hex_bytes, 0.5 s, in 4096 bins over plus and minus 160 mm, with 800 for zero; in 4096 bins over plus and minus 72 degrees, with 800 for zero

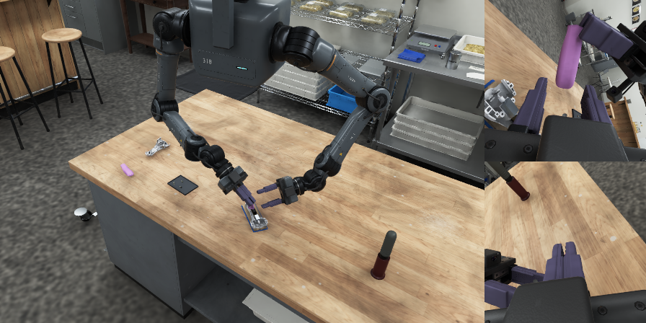R 47 903 997, 66 52 -55, -73 26 -63, 4. L 94 949 1062, -94 19 -30, -32 -81 48, 45. Base. Camera 1077, 1 59 81, 100 -2 0

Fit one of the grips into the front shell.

84E8797448377DD812F3687586B87280078589518A800800800
